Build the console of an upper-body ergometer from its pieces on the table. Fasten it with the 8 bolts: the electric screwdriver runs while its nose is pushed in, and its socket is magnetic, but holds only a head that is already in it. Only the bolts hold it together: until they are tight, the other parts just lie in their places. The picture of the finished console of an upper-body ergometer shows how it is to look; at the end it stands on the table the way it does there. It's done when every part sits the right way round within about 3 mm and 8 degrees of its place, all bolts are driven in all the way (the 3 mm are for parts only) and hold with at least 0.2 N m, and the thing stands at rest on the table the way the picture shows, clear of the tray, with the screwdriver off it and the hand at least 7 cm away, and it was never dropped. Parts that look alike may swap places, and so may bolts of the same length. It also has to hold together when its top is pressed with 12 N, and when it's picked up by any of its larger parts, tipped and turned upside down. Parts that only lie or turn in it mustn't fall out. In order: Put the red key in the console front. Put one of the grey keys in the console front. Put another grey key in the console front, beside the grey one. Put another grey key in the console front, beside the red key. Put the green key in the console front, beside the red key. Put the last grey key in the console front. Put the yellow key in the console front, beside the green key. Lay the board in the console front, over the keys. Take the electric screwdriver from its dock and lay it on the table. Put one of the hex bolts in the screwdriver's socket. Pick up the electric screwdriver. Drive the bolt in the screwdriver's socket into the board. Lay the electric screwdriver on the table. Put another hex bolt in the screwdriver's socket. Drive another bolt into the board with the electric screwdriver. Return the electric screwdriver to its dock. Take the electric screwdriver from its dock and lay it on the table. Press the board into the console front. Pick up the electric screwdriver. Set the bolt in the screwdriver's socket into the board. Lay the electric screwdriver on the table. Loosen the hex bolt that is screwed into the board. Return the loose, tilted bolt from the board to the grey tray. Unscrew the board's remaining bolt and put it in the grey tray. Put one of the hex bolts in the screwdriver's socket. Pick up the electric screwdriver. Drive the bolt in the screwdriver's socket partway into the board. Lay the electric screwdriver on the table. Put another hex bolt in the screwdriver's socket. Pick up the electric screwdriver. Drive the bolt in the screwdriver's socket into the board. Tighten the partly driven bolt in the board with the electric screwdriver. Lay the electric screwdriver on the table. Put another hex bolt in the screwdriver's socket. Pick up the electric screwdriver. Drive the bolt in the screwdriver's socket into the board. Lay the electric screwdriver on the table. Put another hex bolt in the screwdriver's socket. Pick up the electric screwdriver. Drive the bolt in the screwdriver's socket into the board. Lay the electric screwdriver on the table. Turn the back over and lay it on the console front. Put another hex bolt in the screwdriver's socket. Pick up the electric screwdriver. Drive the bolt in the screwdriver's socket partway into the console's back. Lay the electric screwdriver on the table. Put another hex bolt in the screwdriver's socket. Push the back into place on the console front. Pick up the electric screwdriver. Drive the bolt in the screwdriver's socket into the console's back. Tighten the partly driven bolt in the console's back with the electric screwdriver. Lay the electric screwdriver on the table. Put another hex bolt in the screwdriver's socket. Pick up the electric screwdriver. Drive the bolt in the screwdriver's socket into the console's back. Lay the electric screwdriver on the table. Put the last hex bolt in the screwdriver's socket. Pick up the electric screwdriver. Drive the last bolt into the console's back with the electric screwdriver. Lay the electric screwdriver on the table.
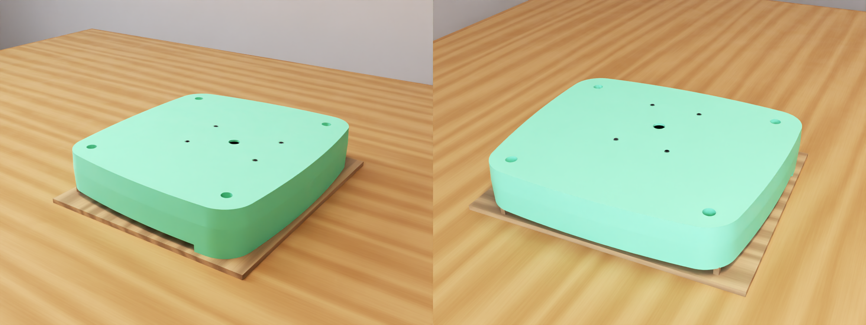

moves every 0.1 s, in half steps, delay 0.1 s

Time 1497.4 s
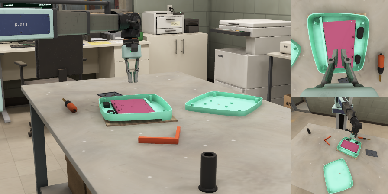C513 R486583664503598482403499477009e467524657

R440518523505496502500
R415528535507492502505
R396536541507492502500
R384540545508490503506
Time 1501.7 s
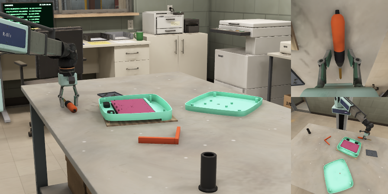C513 R416615692499600499409499459048e408550670

R500500500501500502460
R500500500501500502460
R500500500500500500460
R500500500500500500464
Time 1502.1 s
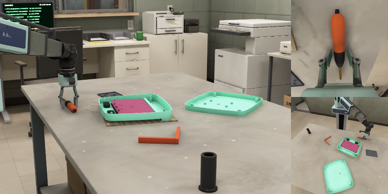C513 R416616692499600499409498459035e408551670

hold
hold
hold
hold
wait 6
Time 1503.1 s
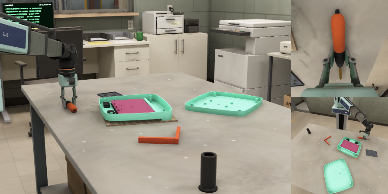C513 R416615692499600499409498459029e408551670

hold
hold
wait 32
R501490502
R503472501
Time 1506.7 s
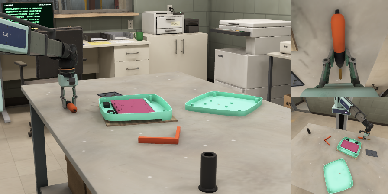C513 R416616692499600499409498459029e408551670

R507452502499498496500
R518432502500492489500
R536430505500482478500
R560438511499470464500
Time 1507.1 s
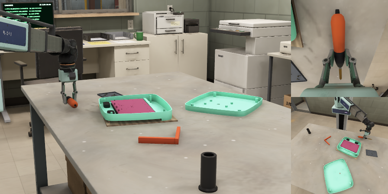C513 R417609692501600499410500457029e408545670

R577450515495462455500
R584454517492458447500
R588454515490458446500
R588454515487458445500
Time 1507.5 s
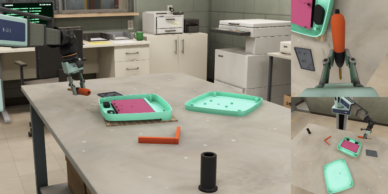C513 R429599695524597499422519440029e407538671

R588454517483460445500
R586456518480460443500
R586456518476462443500
R587456520473464442500
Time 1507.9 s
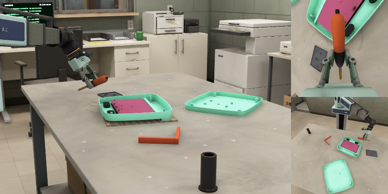C513 R443592697551586501445533424029e406538673

R585454520471468443500
R583456519469470443500
R580456518465474443500
R582454517463476444500
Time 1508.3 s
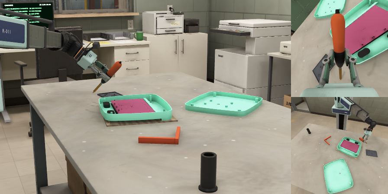C513 R461583701579562502477533408029e407543676

R583454519462480442500
R584456517460482442500
R582456517460486442500
R582456517458490443500
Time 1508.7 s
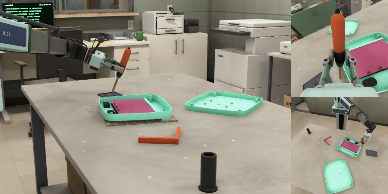C513 R475575704595532503498515401029e412551679

R572470515463492450500
R557492510472496462500
R534516506482498475500
R517530504
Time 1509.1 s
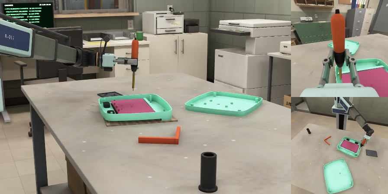C513 R488569707600504504504493400029e421560681

R505530502496500495500
R501520502
hold
hold
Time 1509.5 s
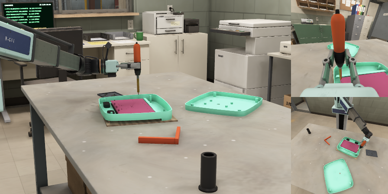C513 R490573708600498504504488401029e423567682

hold
hold
hold
hold
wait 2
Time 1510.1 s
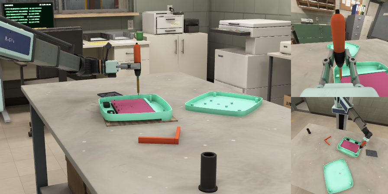C513 R490574708600498504504488401029e423567682

hold
hold
hold
hold
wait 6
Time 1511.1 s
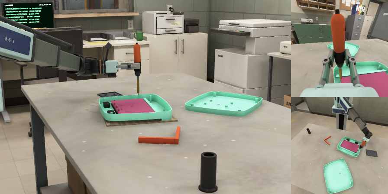C513 R490574708600498504504488401029e423567682

hold
hold
hold
hold
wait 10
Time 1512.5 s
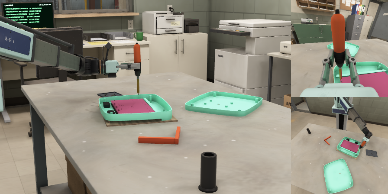C513 R490574708600498504504488401029e423567682

hold
hold
hold
hold
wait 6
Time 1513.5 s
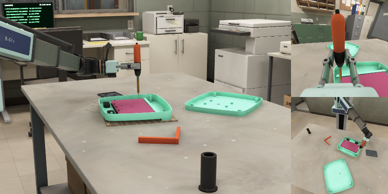C513 R490574708600498504504488401029e423567682

hold
hold
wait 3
R499502498
R499508498
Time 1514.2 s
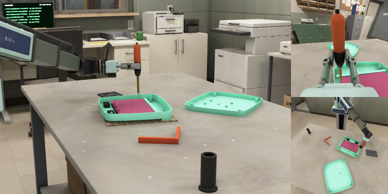C513 R490574708600498504504488401029e423567682

R501512497
R501514497
R501512497
R501510497
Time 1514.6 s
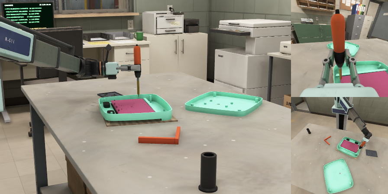C513 R490576708600498504504488401029e423569682

R499508498
R499506498
R499504498
R502504499
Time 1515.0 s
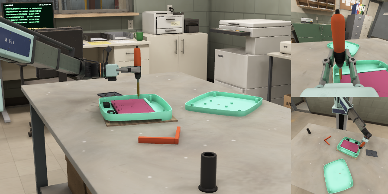C513 R490577707600498504504488401029e423571682

R502506499
R500506500
R499506498
R499504498
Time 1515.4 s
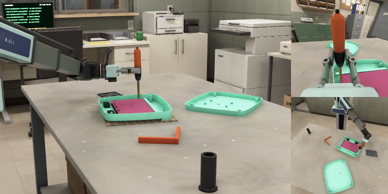C513 R491579707600498504504488401029e423572682

R500504500
R500504500
hold
R500500500
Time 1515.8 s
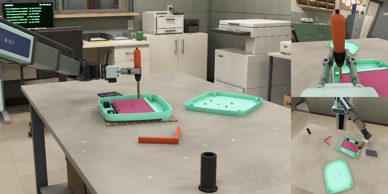C513 R490579707600498504504488401029e423572682

hold
hold
hold
hold
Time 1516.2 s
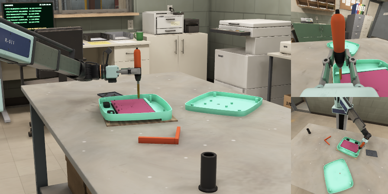C513 R490579707600498504504488401029e423572682

hold
hold
hold
hold
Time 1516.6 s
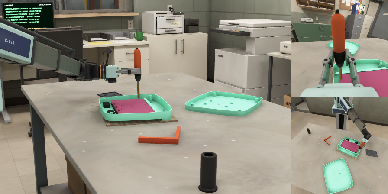C513 R490579707600498504504488401029e423572682

hold
hold
hold
hold
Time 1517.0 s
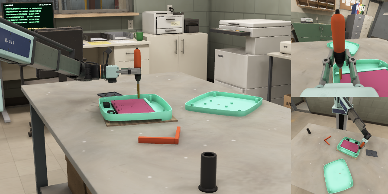C513 R490579707600498504504488401029e423572682

hold
hold
hold
hold
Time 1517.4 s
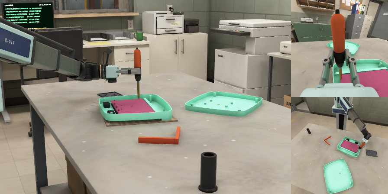C513 R490579707600498504504488401029e423572682

hold
hold
hold
hold
